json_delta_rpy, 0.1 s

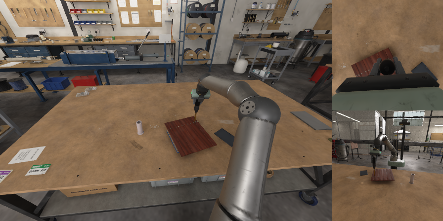R 733 -144 979, 42 -6 -91, -11 -99 1, 33. Base. Camera 20 142 1455, 80 -7 -60, -9 -100 0

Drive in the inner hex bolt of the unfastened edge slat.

{"arm": {"position": {"x": 0.7, "y": -3.3, "z": -1.1}, "grip": 0.01}}
